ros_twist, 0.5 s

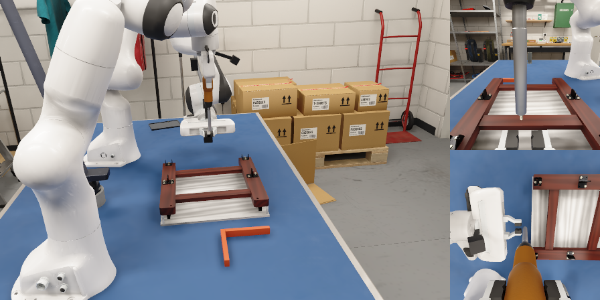R 405 162 328, 3 1 -100, 0 -100 -1, 35. L 399 186 138, -1 -100 -1, -100 1 0, 12. Camera 319 -1138 618, 9 92 -38, 99 -11 -3

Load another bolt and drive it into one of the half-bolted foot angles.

right_twist: {linear: {x: 0.090, y: -0.142, z: -0.022}, angular: {x: 0.00, y: 0.00, z: 0.00}}
right_gripper: {position: 0.000}
left_twist: {linear: {x: 0.023, y: 0.180, z: -0.012}, angular: {x: 0.41, y: 0.03, z: 0.01}}
left_gripper: {position: 0.012}
